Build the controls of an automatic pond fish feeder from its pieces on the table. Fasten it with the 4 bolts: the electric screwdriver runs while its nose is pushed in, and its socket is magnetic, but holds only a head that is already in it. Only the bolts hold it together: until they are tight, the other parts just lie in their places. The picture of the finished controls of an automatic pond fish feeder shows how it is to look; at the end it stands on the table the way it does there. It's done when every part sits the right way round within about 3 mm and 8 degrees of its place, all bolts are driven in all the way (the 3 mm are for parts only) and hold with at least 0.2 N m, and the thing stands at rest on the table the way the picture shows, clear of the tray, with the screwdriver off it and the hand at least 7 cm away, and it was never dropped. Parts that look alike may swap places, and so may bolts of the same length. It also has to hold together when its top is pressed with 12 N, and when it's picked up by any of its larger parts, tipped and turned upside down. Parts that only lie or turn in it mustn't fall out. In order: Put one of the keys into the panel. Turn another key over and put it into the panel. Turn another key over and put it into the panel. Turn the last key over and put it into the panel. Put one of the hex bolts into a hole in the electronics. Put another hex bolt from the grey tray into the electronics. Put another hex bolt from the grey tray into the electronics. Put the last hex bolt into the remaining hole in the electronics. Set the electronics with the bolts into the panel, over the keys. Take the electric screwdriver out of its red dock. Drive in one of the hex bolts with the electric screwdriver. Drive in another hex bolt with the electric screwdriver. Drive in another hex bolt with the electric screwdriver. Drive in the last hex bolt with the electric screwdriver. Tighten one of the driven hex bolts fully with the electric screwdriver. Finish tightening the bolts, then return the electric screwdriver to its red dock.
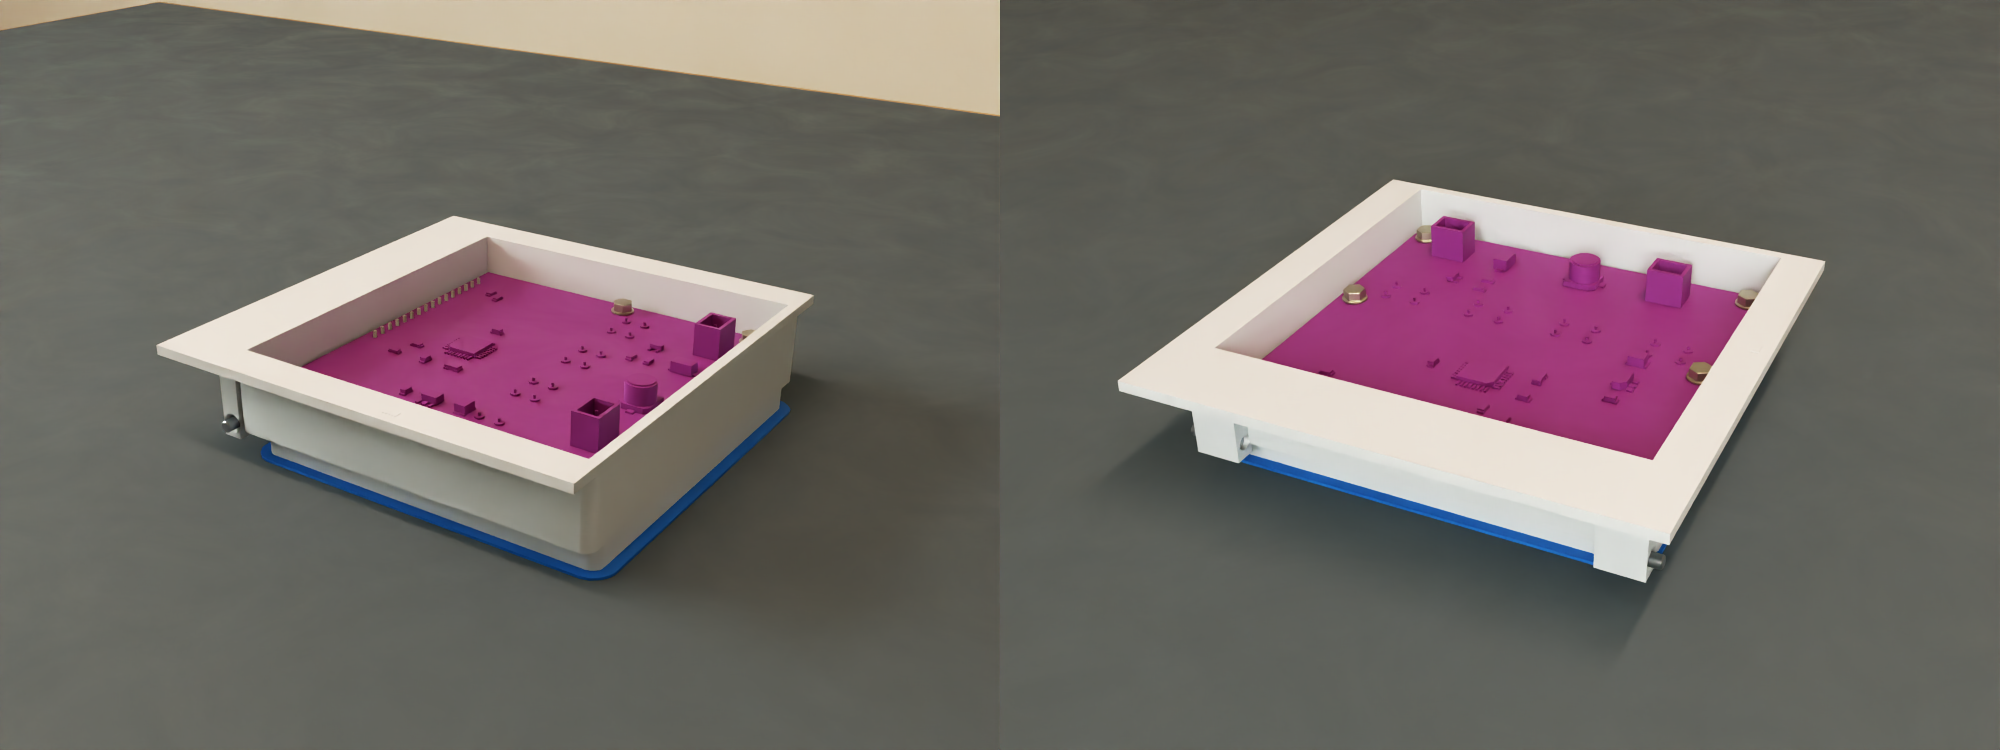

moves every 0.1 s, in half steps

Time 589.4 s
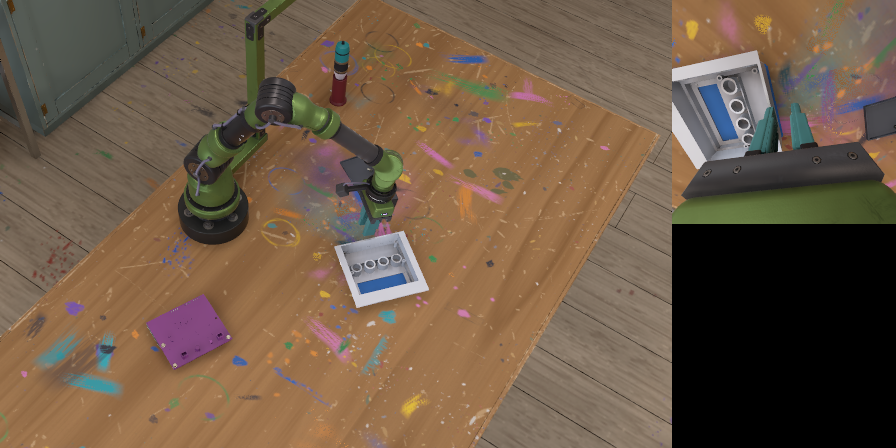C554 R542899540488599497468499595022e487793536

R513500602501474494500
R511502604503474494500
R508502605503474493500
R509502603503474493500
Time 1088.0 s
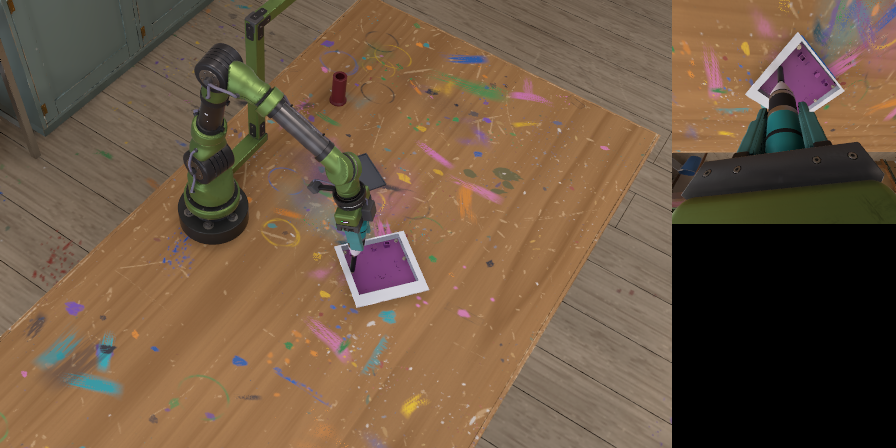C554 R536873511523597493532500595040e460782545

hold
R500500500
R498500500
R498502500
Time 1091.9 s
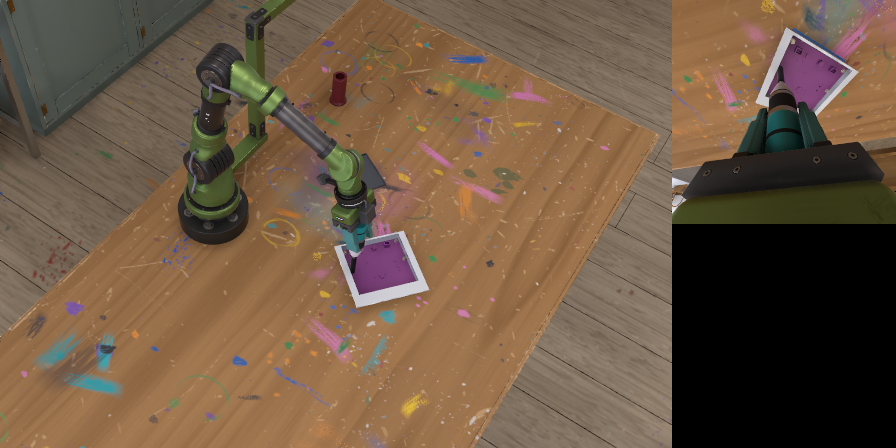C554 R535874510520597486558500581040e460782546

hold
hold
hold
hold
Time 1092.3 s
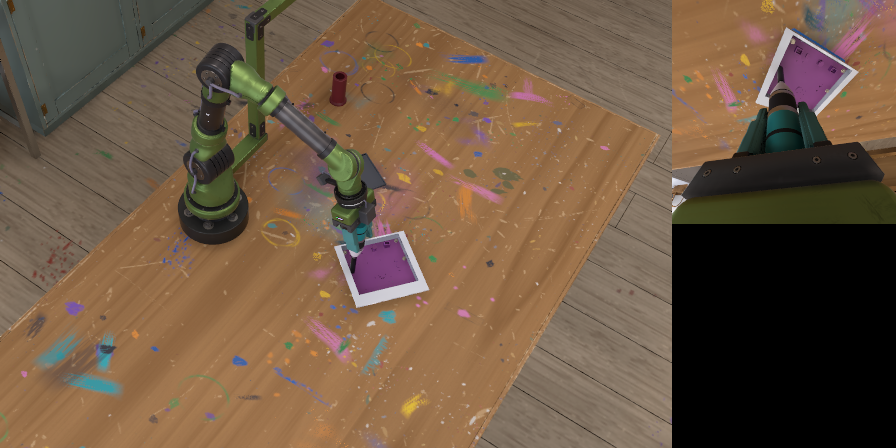C554 R535874510520597486558500581040e460782546

hold
hold
hold
R500492500
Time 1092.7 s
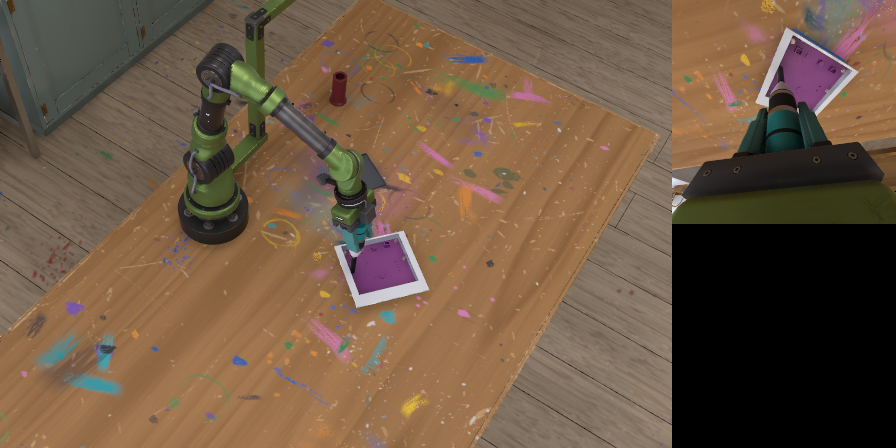C554 R535874510520597486558500581040e460782546

R498484500
R498474500
R498470500
R496470509500492500500
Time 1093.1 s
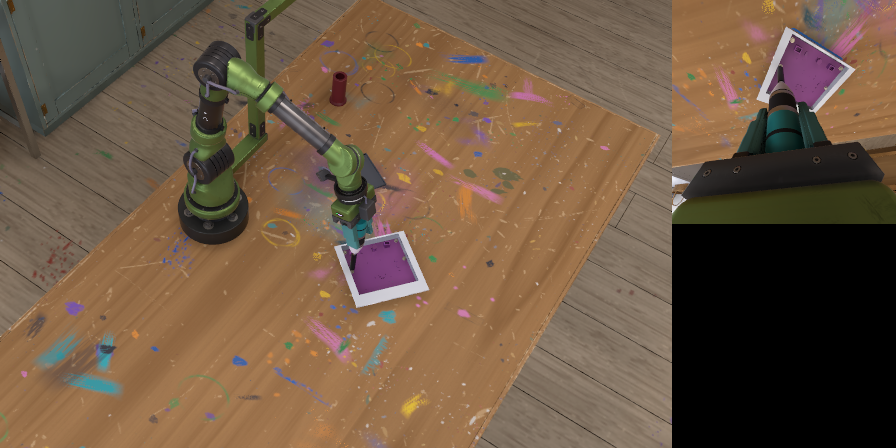C554 R535869510520597486558500581040e458782547

R490474529500480500500
R485482546500470500500
R485492556500464500500
R488502551500468500500
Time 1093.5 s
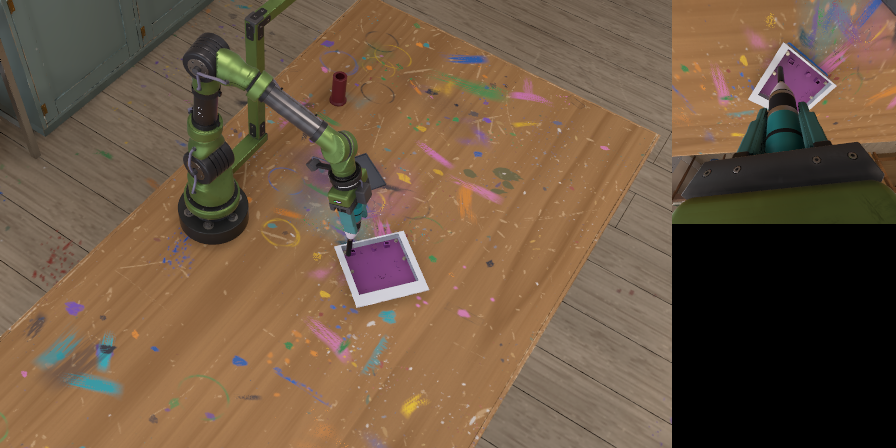C554 R532866518523597490541500591040e452781552

R491512535500478500500
R494514519500488500500
R498508508
R500502502
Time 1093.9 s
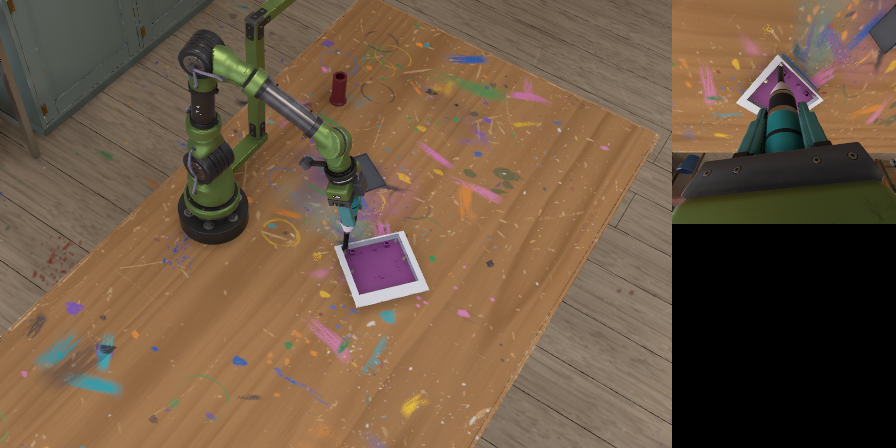C554 R531868524524597493530500595040e451781553

R500500500
hold
hold
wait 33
R500504500
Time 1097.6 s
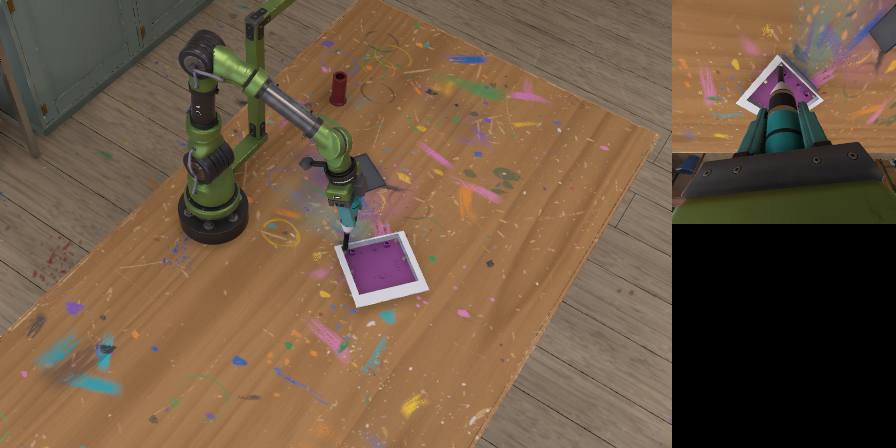C554 R531869524524597493531500595040e451781553

R502510502
R502514502
R502514500
R500510500
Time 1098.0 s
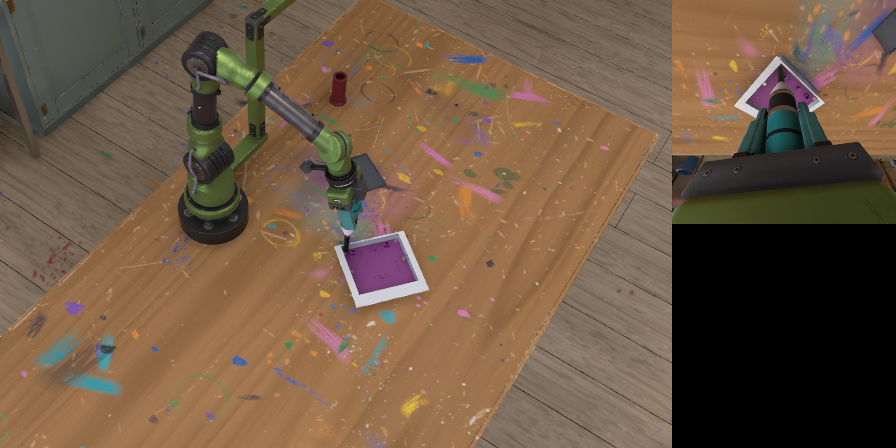C554 R531872524524597493531500595040e452781552

R498504500
R498502500
hold
R500500500
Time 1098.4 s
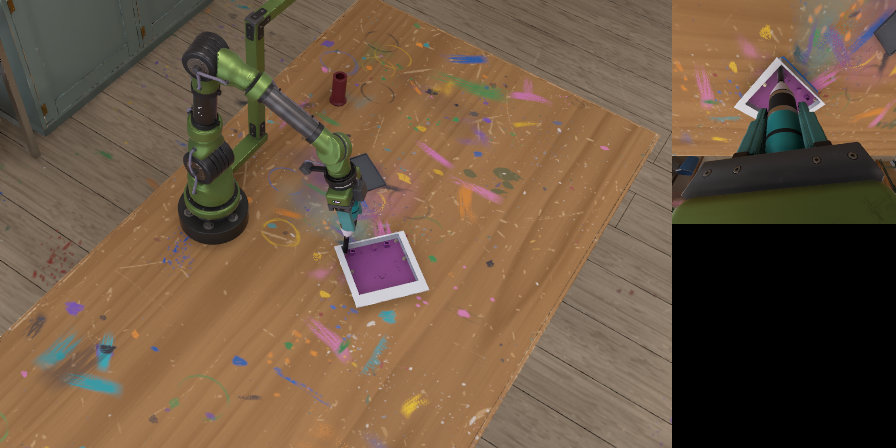C554 R531873524524597493531500595040e453781552

R500502500
hold
R500502502
R500504502
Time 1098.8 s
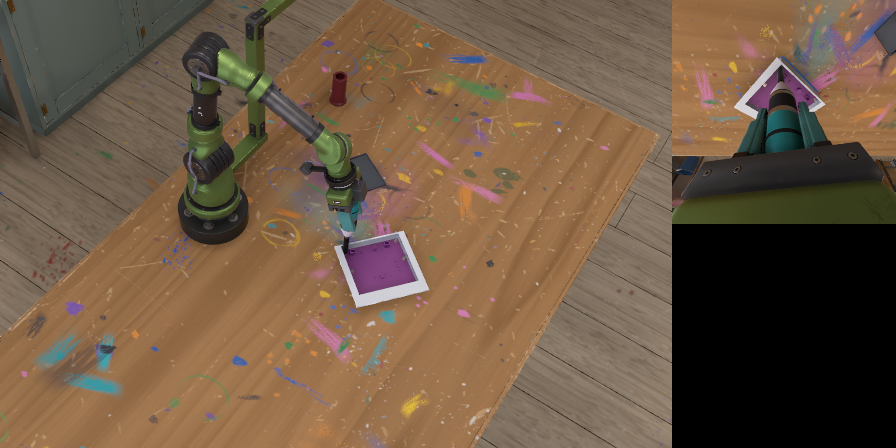C554 R531873524524597492531500595040e453781552

R500506502
hold
hold
hold
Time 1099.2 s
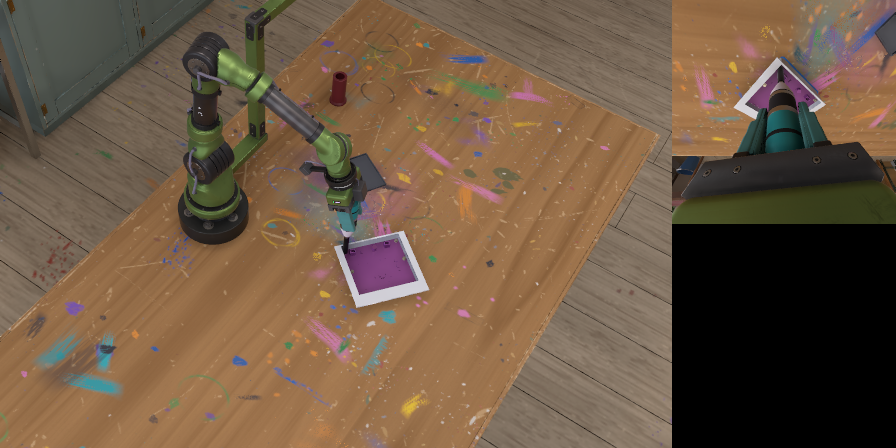C554 R531873524524597492531500595040e453781552

hold
hold
hold
hold
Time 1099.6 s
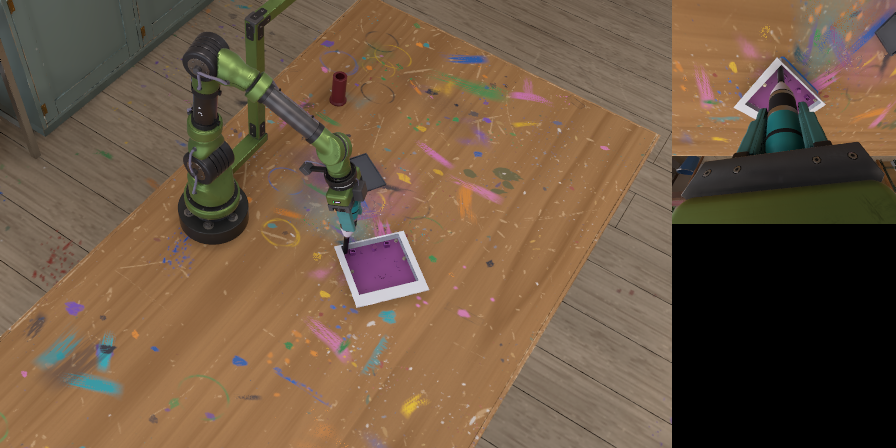C554 R531873524524597492531500595040e453781552

hold
hold
hold
hold
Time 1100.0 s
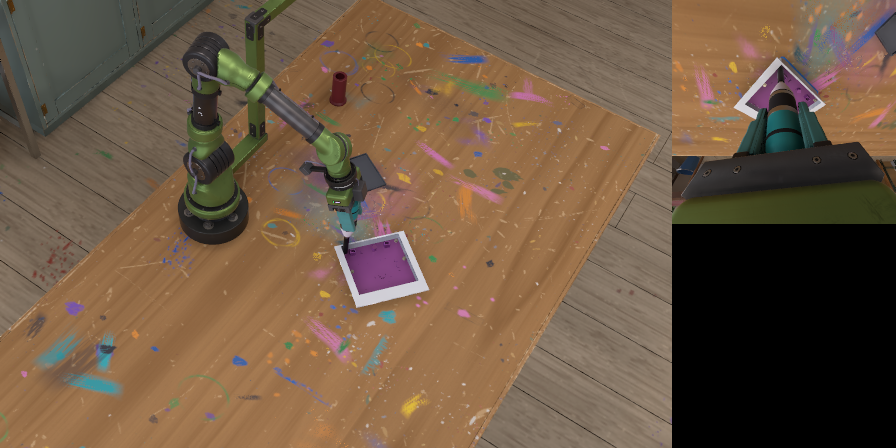C554 R531873524524597492531500595040e453781552

hold
hold
hold
hold
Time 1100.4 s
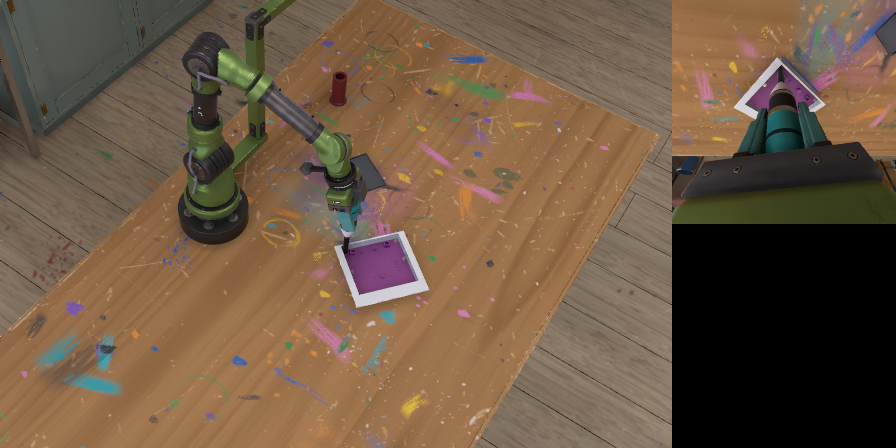C554 R531873524524597492531500595040e453781552

hold
hold
hold
hold
hold
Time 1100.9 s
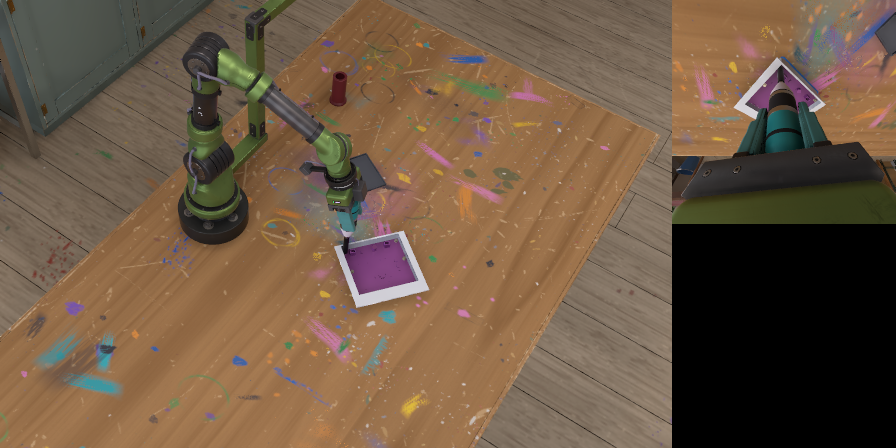C554 R531873524524597492531500595040e453781552

hold
hold
hold
hold
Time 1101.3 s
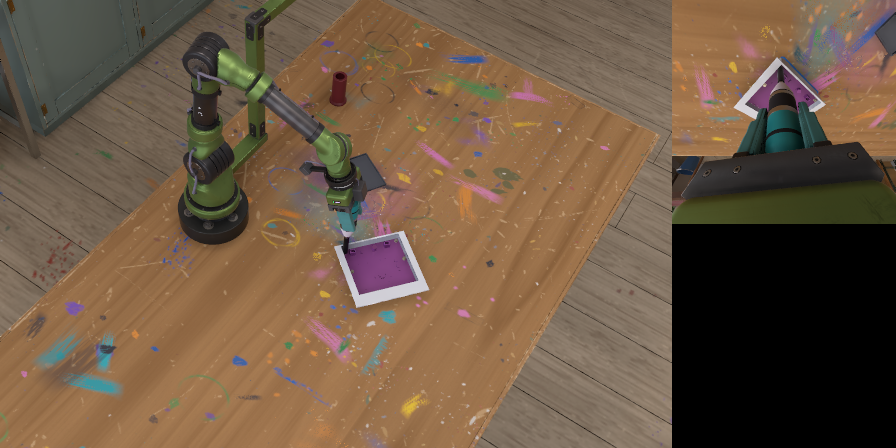C554 R531873524524597492531500595040e453781552

R502502500
hold
R500502500500494500500
R498502502500492500500
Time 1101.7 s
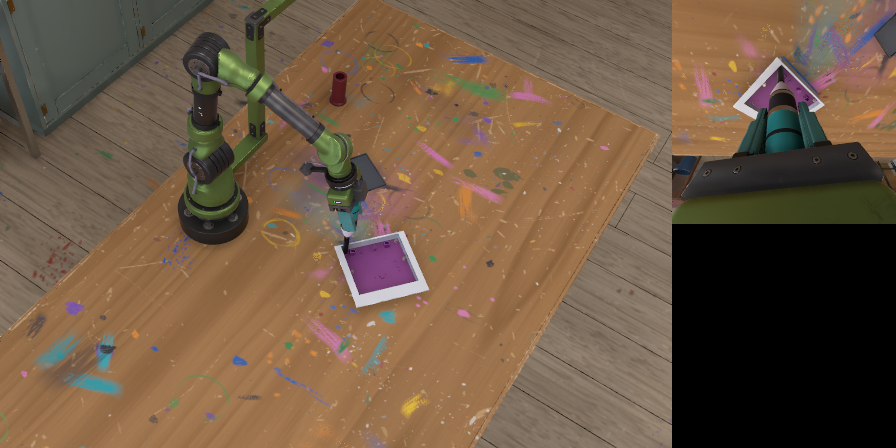C554 R531873524524597493528500596040e453782552

R498504502500492500500
R498504502500494500500
R498502502502500500500
R498502500502506500500
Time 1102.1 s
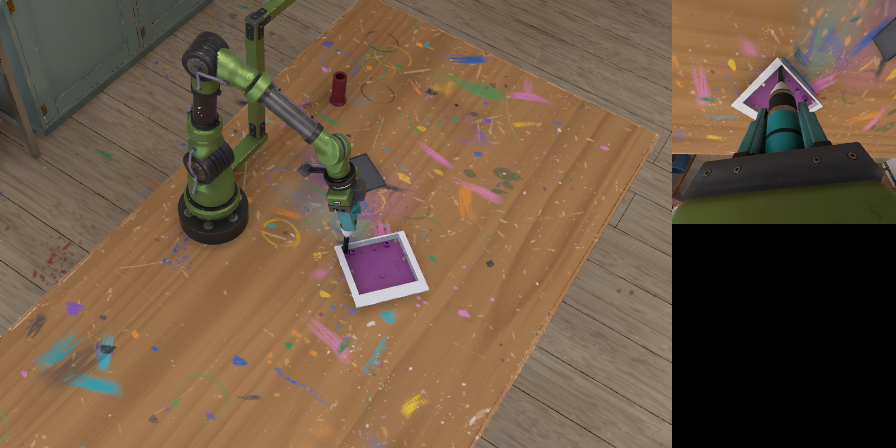C554 R531873524525597493527500596040e453781552

R498502502502508502500
R498502502500508502500
R498504502500510502500
R500504500
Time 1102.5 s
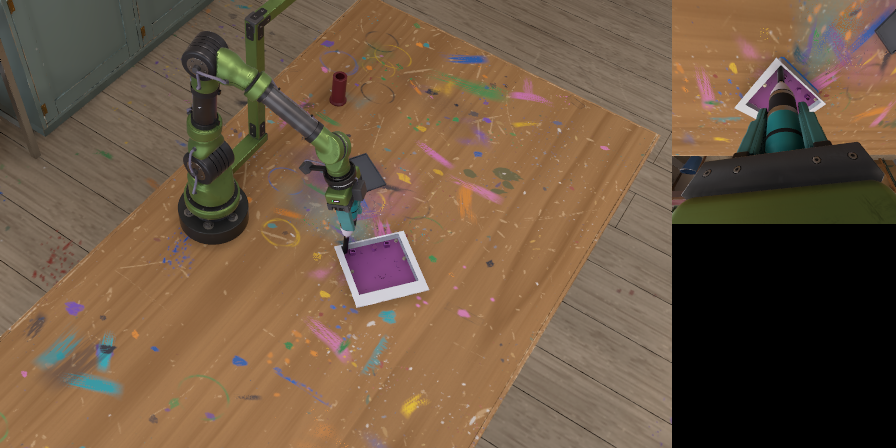C554 R531873524524597491533500594040e452781552

R502504500502500502500
R502504498502494500500
hold
hold
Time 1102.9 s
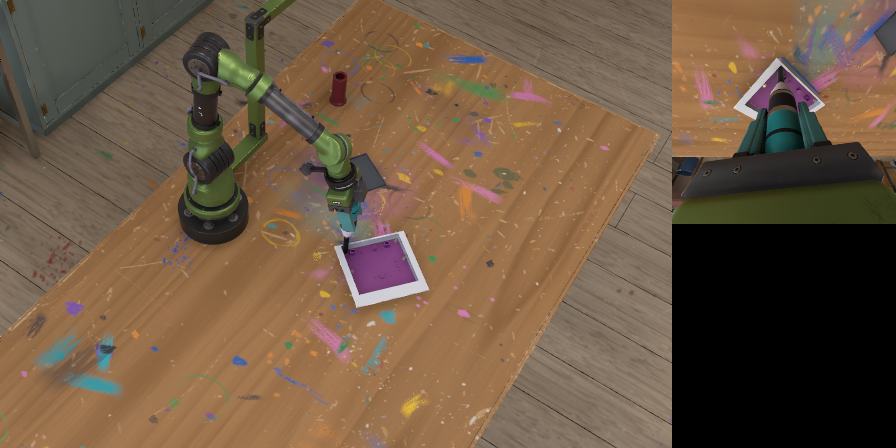C554 R531874524524597493531500595040e453782552

R502502498500500500500
hold
hold
R500504500
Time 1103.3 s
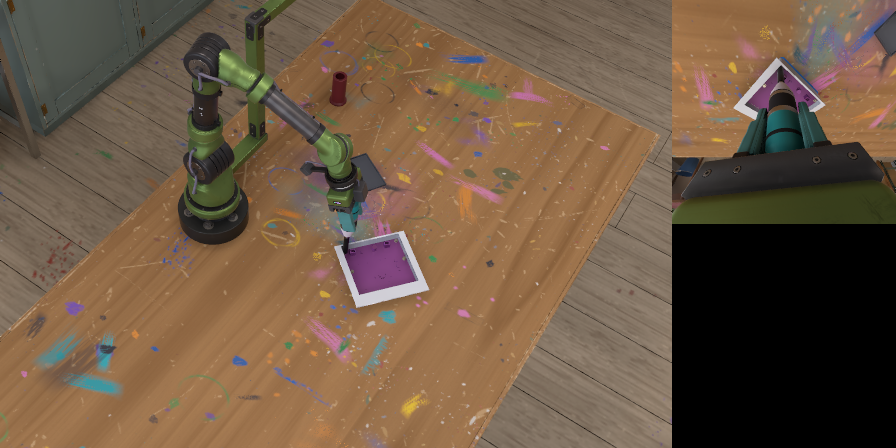C554 R531874524523597493531500595040e453782552

hold
R500502500
hold
hold
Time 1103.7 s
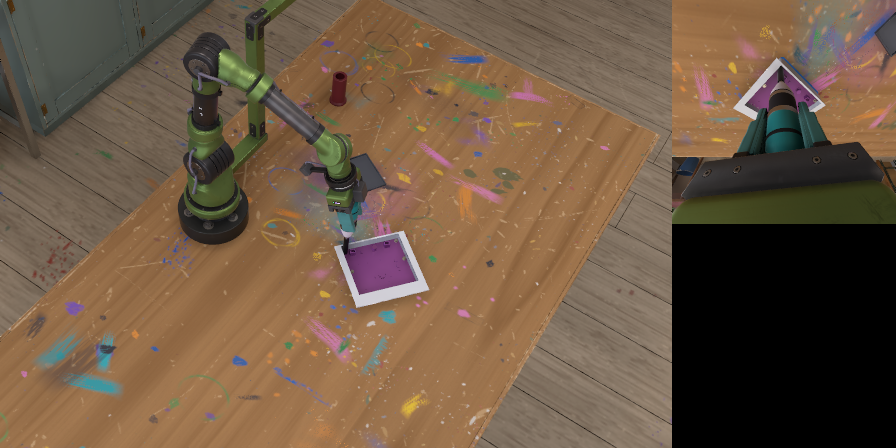C554 R531874524524597493531500595040e453782552

hold
hold
hold
hold
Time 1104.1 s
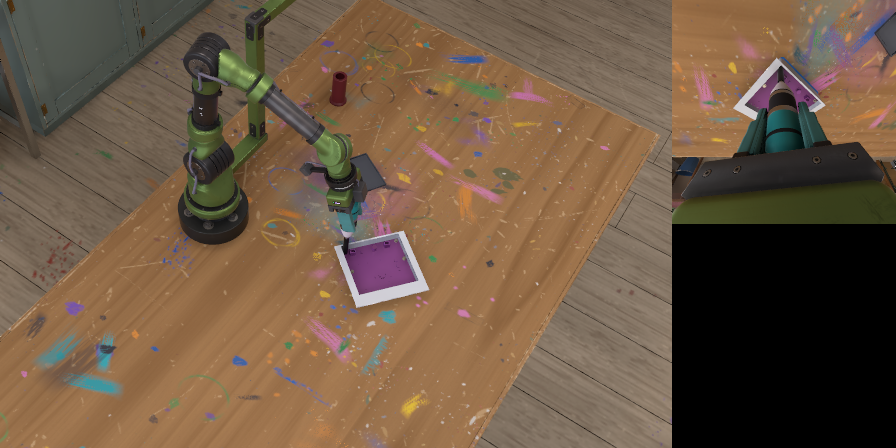C554 R531874524524597493531500595040e453782552

hold
R500500500500504500500
R500500498500512500500
R500500498500522500500
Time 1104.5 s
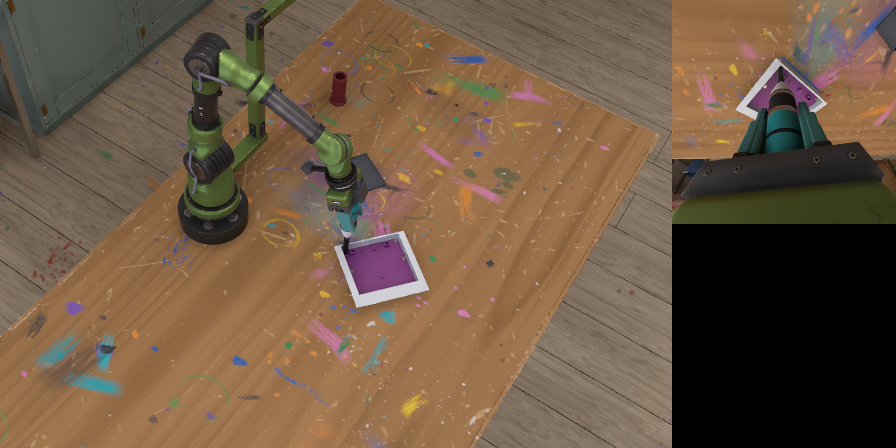C554 R531874524523597491537500593040e453782552

R500500498500536500500
R498500498500540500500
R498500498500532498500
R498500498500520498500
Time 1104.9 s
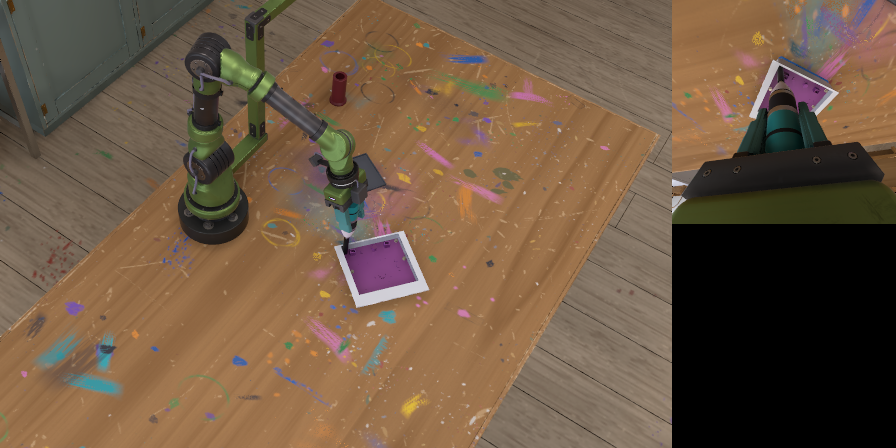C554 R531874523520597486559499581040e454782552

R500500500500510500500
hold
hold
hold
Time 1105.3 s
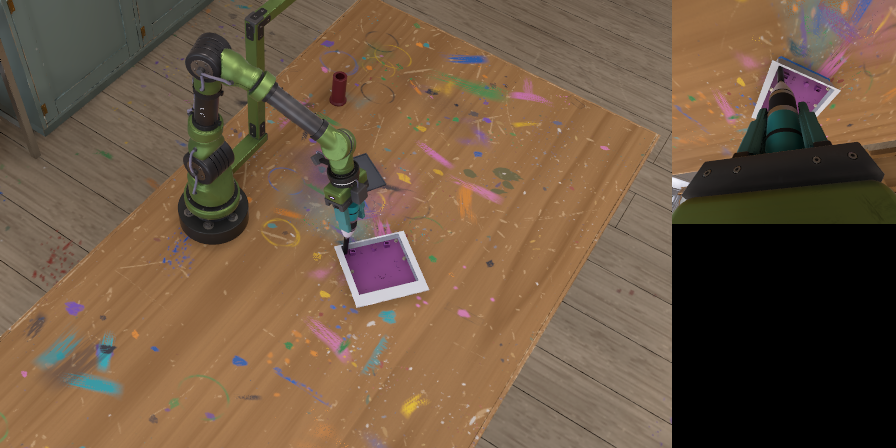C554 R531874523520597485561500579040e454782552

hold
hold
hold
hold
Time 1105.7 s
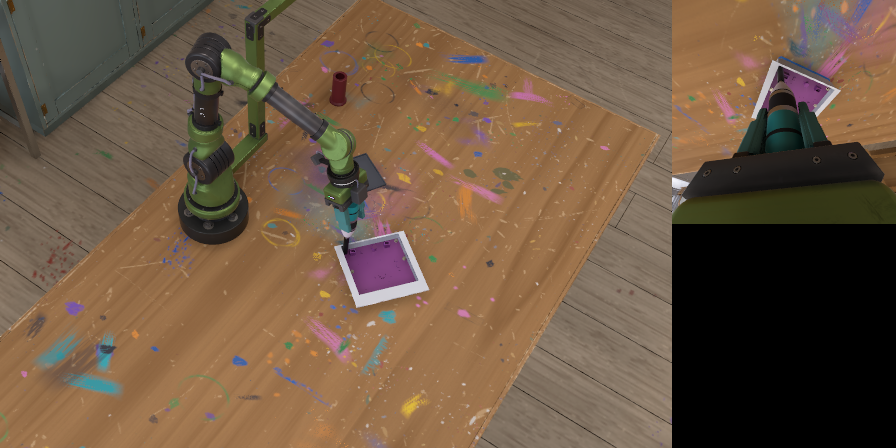C554 R531874523520597485561500579040e454782552

hold
hold
hold
hold
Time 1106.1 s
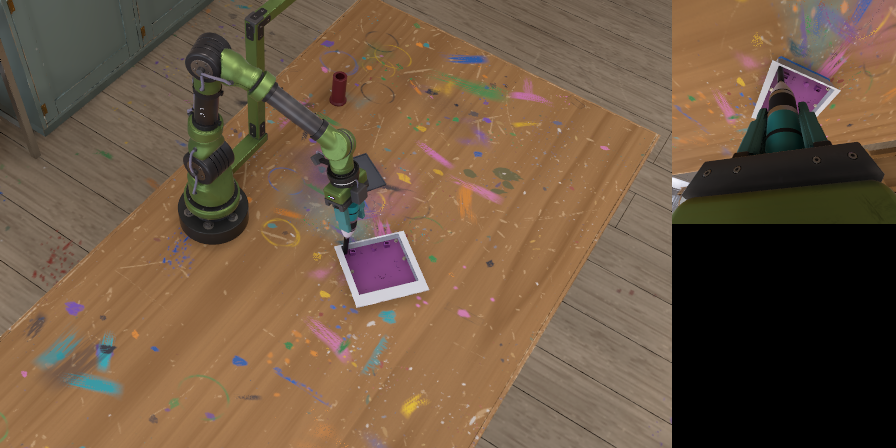C554 R531874523520597485561500579040e454782552

hold
hold
hold
hold
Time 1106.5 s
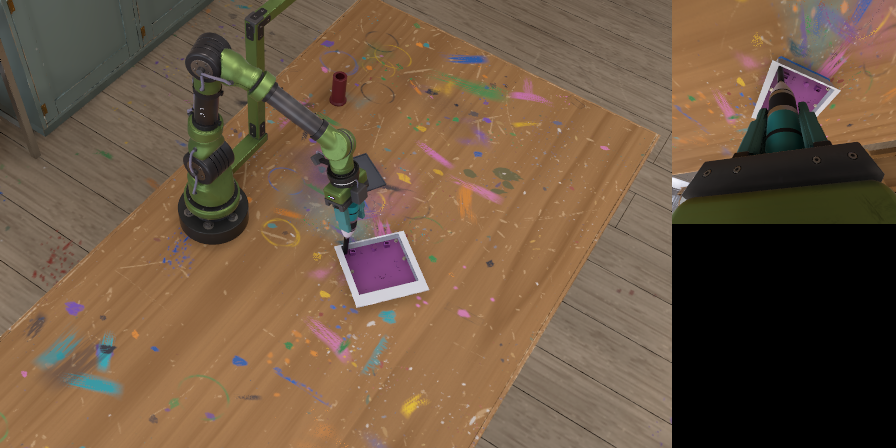C554 R531874523520597485561500579040e454782552

hold
R500494500
R500486498
R500476498
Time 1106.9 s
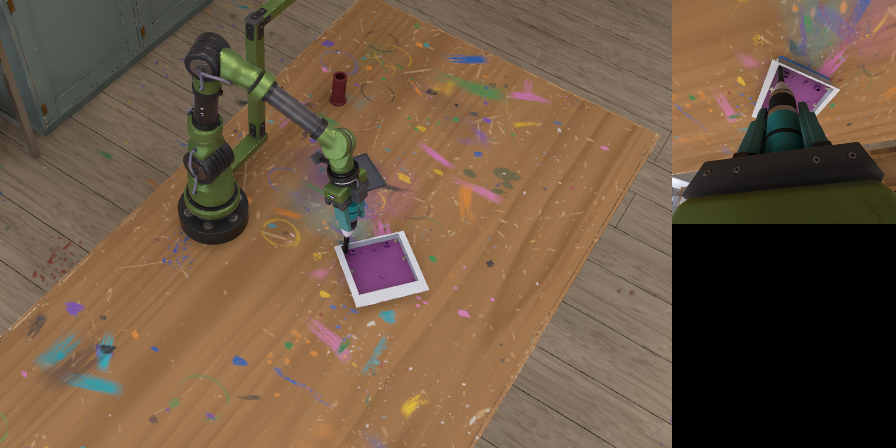C554 R531873523520597485561500579040e454782552

R500470500
R514470501500498500500
R535472497500496500500
R558480495500496500500
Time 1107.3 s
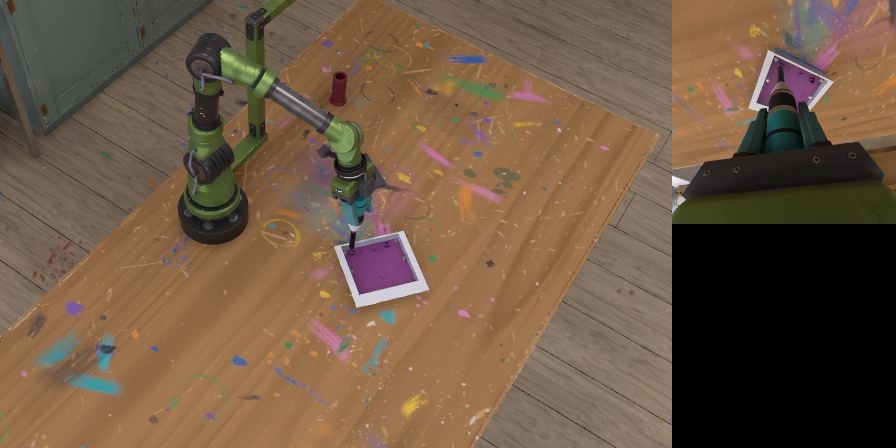C554 R536867522520597486559500580040e454782551

R576488494500494500500
R583496493500494500500
R582500495500494498500
R580500497500492498500
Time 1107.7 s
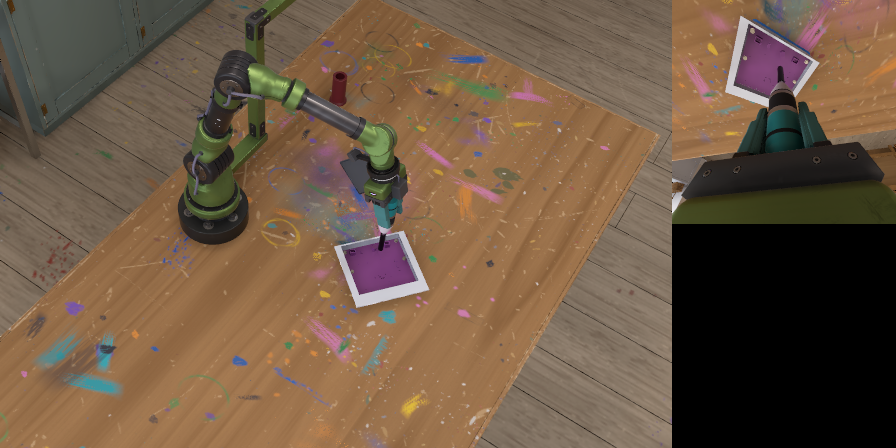C554 R554866521520597487556500583040e468784543

R576500494500492498500
R562504494
R544512494498498500500
R525512499498498500500
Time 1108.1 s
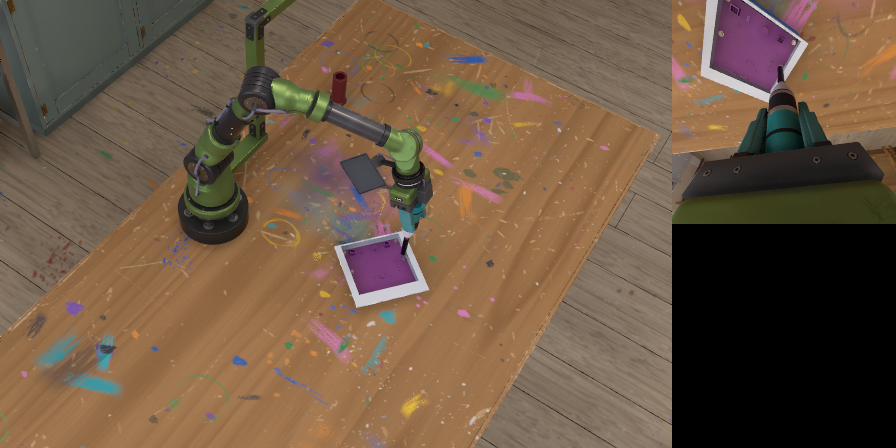C554 R565868520521597487553500585040e480789538

R508506500
hold
R500498500
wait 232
R500500500
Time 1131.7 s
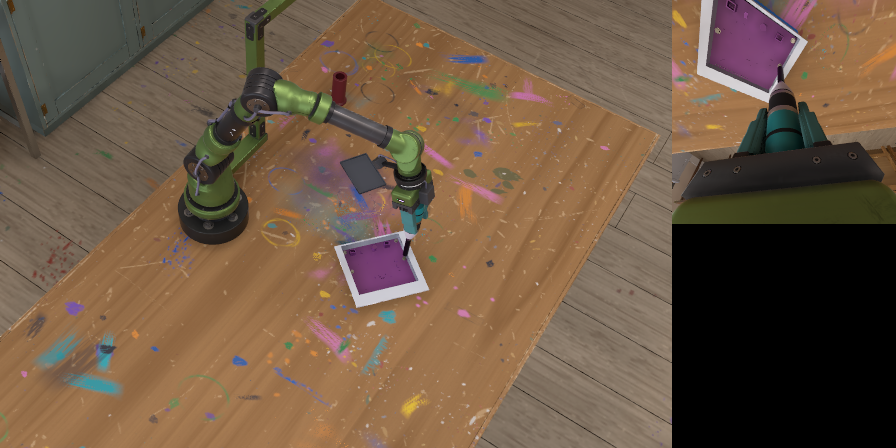C554 R566869520521597487553500585040e481790538

R498506500
R498510498
R498512498
R498510500
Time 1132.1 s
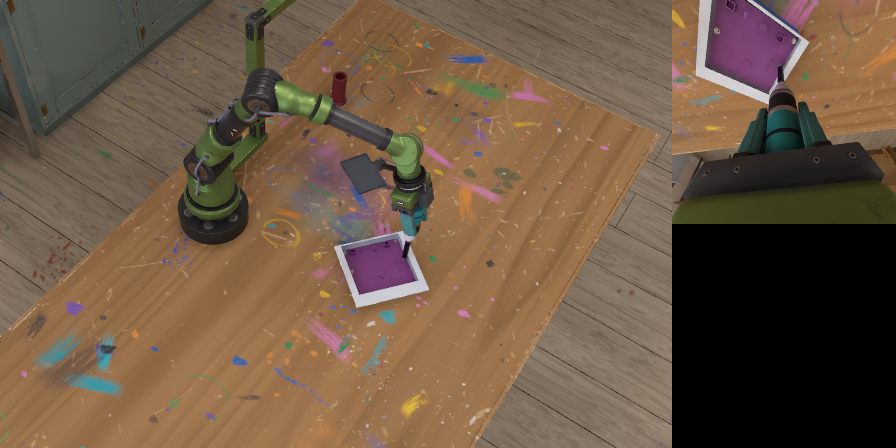C554 R566871520521597487553500585040e481790537

R498506500
R500504500
R500504498
R500504500
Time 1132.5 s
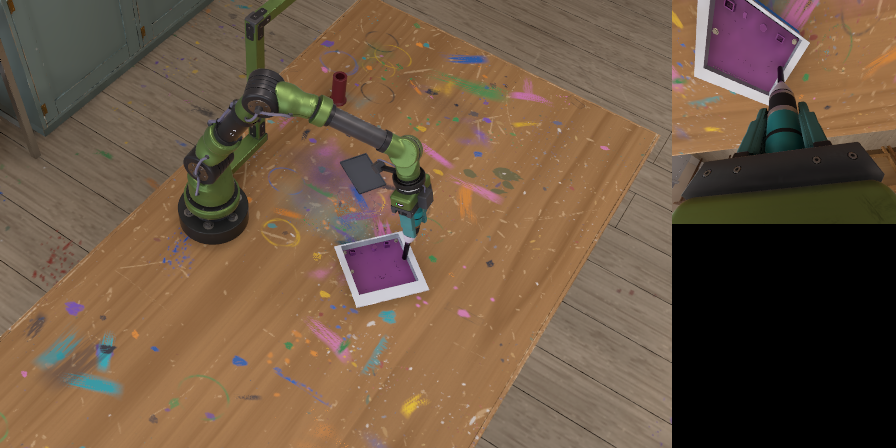C554 R566872520521597487553500585040e481790537

R500506500
R500506500
R500506498
R500506498
